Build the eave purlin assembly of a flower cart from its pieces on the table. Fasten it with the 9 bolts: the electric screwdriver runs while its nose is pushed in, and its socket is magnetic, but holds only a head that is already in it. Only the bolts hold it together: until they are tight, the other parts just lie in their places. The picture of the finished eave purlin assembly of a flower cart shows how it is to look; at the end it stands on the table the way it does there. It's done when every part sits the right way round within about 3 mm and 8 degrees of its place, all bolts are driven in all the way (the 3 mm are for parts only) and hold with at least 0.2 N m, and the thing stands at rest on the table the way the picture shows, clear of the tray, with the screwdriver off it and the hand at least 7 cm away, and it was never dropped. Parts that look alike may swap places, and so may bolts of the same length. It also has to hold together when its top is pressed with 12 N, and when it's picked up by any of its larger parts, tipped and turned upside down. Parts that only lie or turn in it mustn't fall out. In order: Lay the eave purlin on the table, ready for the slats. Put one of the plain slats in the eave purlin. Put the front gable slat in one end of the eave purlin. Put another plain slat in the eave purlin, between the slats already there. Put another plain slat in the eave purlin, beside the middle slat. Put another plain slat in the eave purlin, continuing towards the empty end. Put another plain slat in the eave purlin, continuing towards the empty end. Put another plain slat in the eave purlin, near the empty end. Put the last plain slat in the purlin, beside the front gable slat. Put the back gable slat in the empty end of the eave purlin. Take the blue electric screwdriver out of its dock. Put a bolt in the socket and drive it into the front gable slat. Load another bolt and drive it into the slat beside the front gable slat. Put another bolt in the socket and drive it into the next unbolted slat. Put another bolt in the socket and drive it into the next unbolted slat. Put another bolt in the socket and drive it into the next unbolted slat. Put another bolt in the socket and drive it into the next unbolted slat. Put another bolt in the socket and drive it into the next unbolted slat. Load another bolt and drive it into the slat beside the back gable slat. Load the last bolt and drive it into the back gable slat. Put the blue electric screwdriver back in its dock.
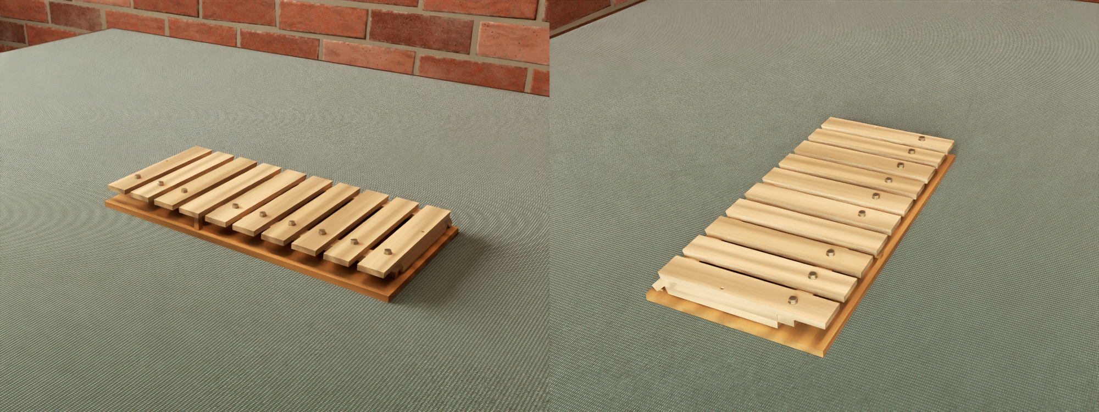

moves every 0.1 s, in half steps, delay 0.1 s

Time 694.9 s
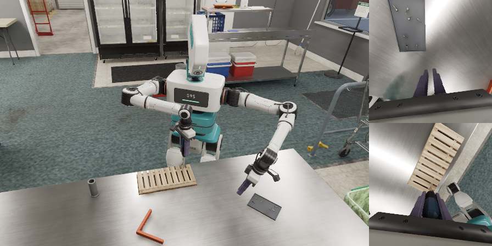C533 R505719513500600500445500583031e432643533 L577736461469595506459492409015e634650517

L575518497505436474500
L575522497503436474500
L567522498503442476500e509512511
L559522499503448478500
L546522500502460484500
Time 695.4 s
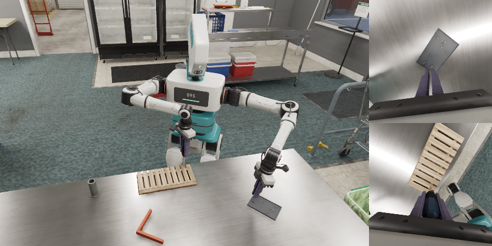C533 R505719513500600500445500583031e432643533 L596741460490600499516500401008e639652522

L532522498501474488500
L516522500501486494500
L504520500
R500498500 L502516500
L500510500
